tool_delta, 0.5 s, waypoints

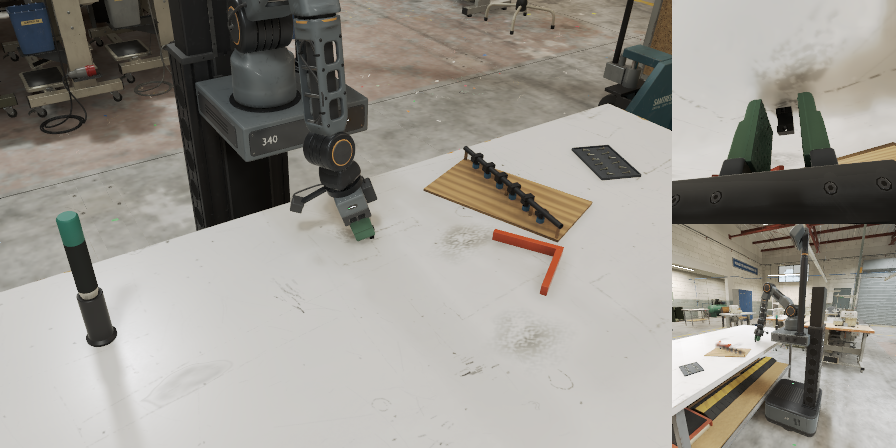R 47 708 1021, 33 94 6, -17 0 99, 25. Base. Camera 732, 0 57 82, 100 1 0

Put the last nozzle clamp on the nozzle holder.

R492500492500565500500 B500500500
